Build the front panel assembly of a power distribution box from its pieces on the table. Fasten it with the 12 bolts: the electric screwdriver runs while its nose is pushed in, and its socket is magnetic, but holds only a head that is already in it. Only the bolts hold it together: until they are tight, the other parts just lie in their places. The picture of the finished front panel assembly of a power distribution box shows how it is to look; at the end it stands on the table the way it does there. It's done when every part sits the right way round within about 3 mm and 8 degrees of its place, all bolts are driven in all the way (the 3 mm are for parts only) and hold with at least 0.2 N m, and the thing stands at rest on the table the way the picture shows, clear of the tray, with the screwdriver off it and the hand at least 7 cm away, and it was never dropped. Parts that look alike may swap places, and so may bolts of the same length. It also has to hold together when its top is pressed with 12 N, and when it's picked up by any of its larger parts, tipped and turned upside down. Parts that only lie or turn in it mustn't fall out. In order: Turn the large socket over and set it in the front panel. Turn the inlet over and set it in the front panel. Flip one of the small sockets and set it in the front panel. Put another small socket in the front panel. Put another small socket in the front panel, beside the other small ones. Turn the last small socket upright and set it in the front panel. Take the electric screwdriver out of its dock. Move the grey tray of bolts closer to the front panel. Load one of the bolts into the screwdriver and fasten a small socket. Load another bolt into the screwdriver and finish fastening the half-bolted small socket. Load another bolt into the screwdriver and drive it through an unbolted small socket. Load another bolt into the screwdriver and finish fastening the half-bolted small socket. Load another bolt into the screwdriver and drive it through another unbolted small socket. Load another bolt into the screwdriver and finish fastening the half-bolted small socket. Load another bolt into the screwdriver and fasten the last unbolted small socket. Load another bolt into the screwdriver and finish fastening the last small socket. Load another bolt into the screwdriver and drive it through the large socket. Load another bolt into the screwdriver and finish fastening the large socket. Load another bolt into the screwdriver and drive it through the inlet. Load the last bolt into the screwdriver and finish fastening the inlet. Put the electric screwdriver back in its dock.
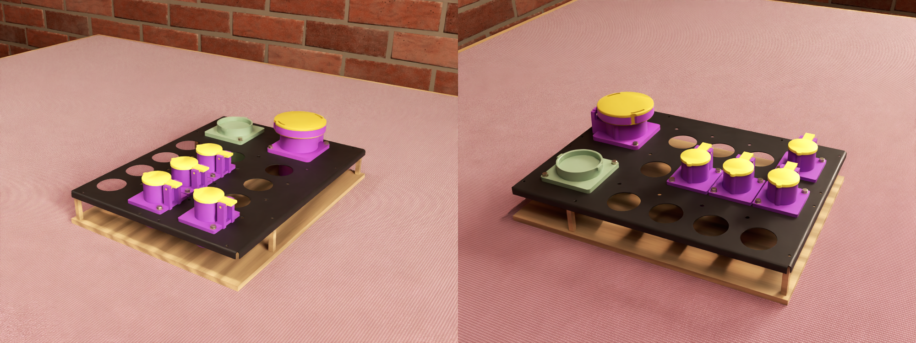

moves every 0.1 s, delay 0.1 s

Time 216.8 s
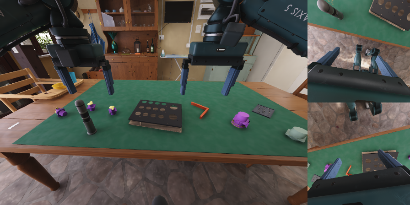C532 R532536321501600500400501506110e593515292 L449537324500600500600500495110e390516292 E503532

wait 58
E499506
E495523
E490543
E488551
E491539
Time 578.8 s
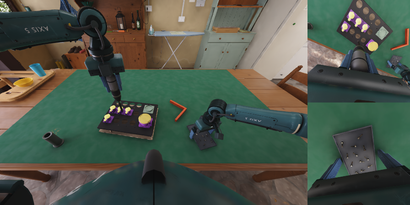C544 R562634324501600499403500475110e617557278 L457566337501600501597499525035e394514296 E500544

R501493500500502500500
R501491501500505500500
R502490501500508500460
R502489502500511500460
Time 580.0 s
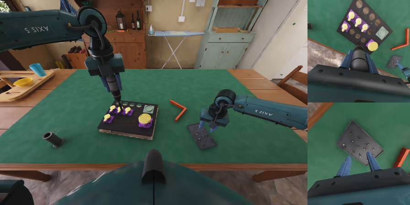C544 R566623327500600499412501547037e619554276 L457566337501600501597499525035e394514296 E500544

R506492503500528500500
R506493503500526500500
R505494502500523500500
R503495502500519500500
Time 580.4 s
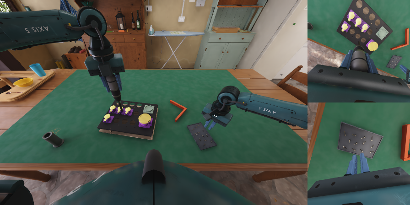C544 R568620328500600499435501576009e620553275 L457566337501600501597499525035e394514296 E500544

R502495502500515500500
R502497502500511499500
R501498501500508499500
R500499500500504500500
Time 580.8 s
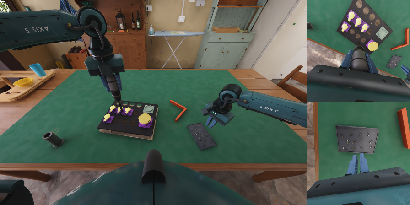C544 R569619329501600499450501587009e620553275 L457566337501600501597499525035e394514296 E500544

R500499500
hold
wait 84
R500500499500501500500
R500501497500502500500
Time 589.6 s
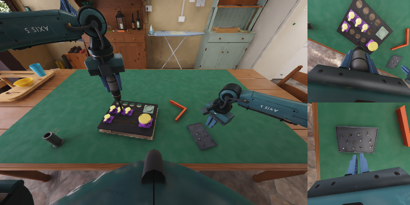C544 R569618329501600499451501587009e620553274 L457566337501600501597499525035e394514296 E500544

R499503494500504499500
R498506490501507499500e502498497
R498509488501510499500
R498511486501511498500
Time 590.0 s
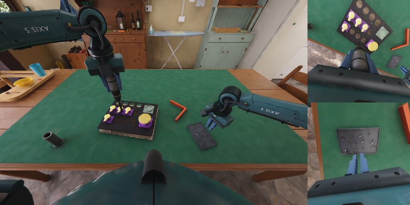C544 R569620326502600500460501591009e621552273 L457565337501600501597499525035e394514296 E500544

R498515485500512498500
R498516484500512498500
R498515484501511499500
R499512488501508499500
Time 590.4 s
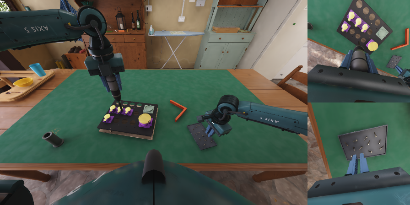C544 R568627319505600500476501597009e621554271 L457565337501600501597499525035e394514296 E500544

R500510491500505499500
R500507496
R499505499500501500500
hold
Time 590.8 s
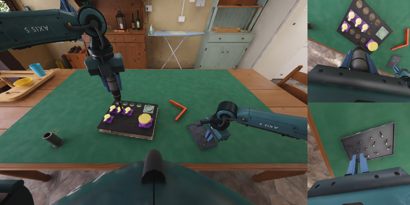C544 R568630317506600500480501598009e621556271 L457565337501600501597499525035e394514296 E500544

hold
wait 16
R501501500
R501503500500499500500
R500505500500498500500
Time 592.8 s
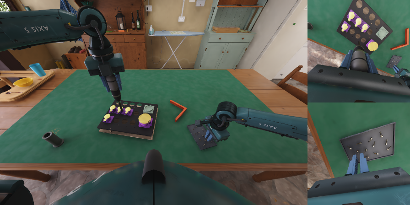C544 R568630317506600500480501598009e621556271 L457565337501600501597499525035e394514296 E500544

R500505500
R500505499
R500504499
R500504500
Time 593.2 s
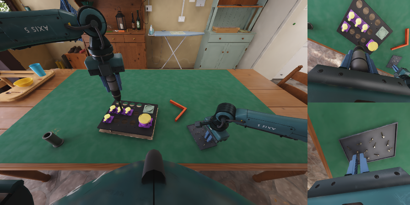C544 R568633317505600500479501598009e621557271 L457565337501600501597499525035e394514296 E500544

R501503501
R501503501
R500502500
hold
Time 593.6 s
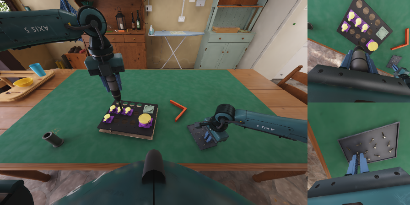C544 R568634317506600500479501598009e621557271 L457565337501600501597499525035e394514296 E500544

R500501499
R500501500
R500501500
R500502500
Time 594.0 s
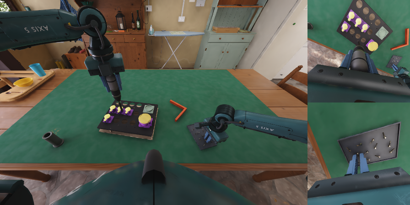C544 R568634317506600501479501598009e621557271 L457565337501600501597499525035e394514296 E500544

R500500500
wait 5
R500500500500500500491
hold
hold
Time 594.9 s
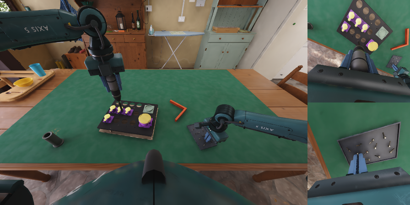C544 R568634317506600500479501598002e621557271 L457565337501600501597499525035e394514296 E500544

hold
hold
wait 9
L501499499
R500498500 L505499498500501499500
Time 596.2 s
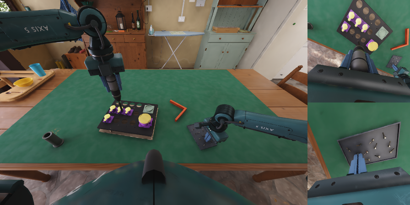C544 R568634317506600500479501598002e621557271 L457565337501600501597499525035e394514296 E500544

R499495500500500501500 L512500496501501498500
R496492500500500503500 L522502492501502496500
R493491500499499506500 L531503489502503495500
R487489500497499510500 L540505485502504493500
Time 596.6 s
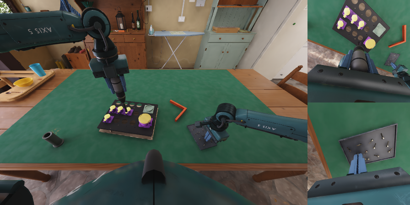C544 R566631317501600500478500598002e621556270 L465566334506600502597494522035e396515297 E500544

R482487500496499514500 L546506482503504491500
R477487500495500519500 L549508480503505490500e516500510
R472487500494500523500 L551507480503505490500
R470488500493499525500 L552507480503505490500
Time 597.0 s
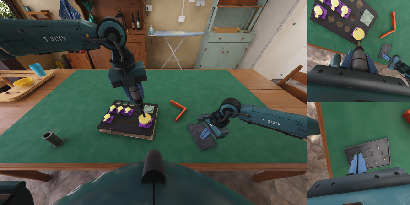C544 R557626317476597493477501597002e622556269 L485570326519598506597480515035e403515302 E500544

R469487501494499526500 L552508480504505490500
R469487502495499526500 L551508480504505490500
R472488502495499524500 L549508481504505491500e529501512
R477490501495499520500 L544510484503504492500
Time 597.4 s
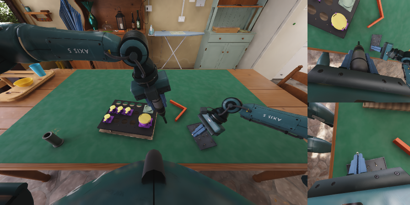C544 R545622318446583486475501597002e622557269 L504573318531595509595468508035e411516306 E500544

R482492501496500515500 L537512488503503494500
R487495500497500510500 L527511493502502496500
R492497500499500507500 L519509496501501497500
R496498500 L511507499
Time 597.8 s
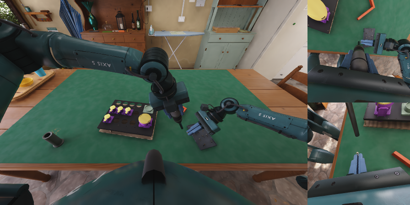C544 R538619318430569481475500597002e620561270 L519579314539592510592461503035e423519311 E500544

R499499500500500501500 L505505500
hold
L500500500
hold
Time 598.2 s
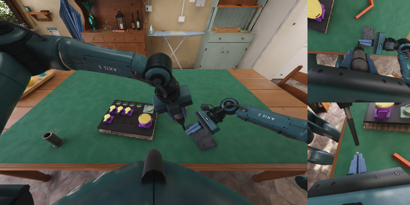C544 R538619318430569481475500597002e620561270 L521580314539591510592460503035e424520311 E500544

hold
L500499500
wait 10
L501500499501500499500
L504503498
L507507497
L507508498
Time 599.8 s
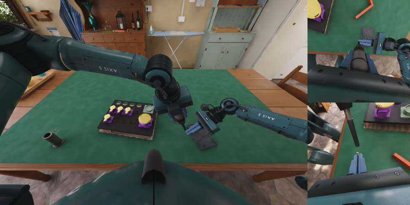C544 R538618318430569481475500597002e620562270 L522582313540591511592460502035e426520312 E500544

L506508499
L504505500
L502503501
L501501501
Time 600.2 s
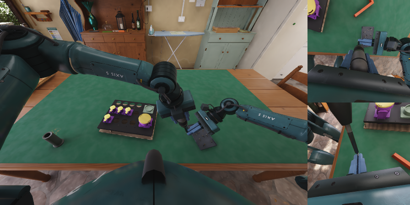C544 R538619318430569481475500597002e620561270 L524585313540591511592460502035e428522312 E500544

L500501500
L500501500
L499501500
L498501499
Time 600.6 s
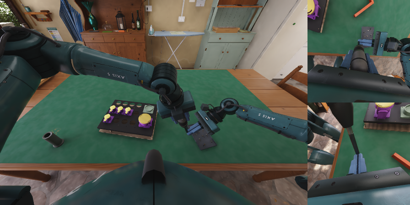C544 R538619318430569482475500597002e620561270 L524585313540591511591460502035e428522313 E500544

L498501499
L499501499
hold
hold
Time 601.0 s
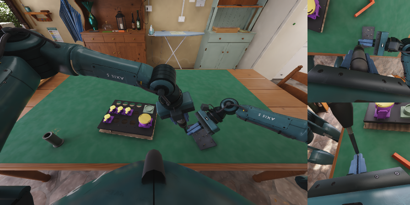C544 R538619318430569482475500597002e620561270 L524586313540591511591460502035e428522313 E500544

L500500501499498499500e500497499
L498501500497491496500
L496501499495485494500
L496502499494483493500
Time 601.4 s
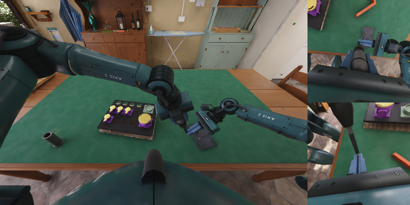C544 R538619318430569482475500597002e620561270 L523586313543590512588456514035e425522312 E500544

L497502500493483493500
R500499499 L497502500493483493500
L497501500492483494500
L499500500492483496500
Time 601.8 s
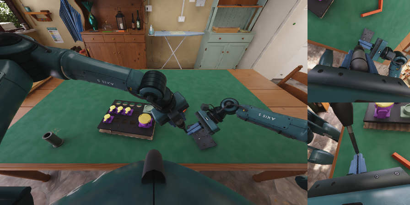C544 R538618318430569482475500597002e620561269 L521587312548587513577451540035e421525312 E500544

L500500501492483497500
L501500501492484497500
L501500501491483497500
L500500500491483498500
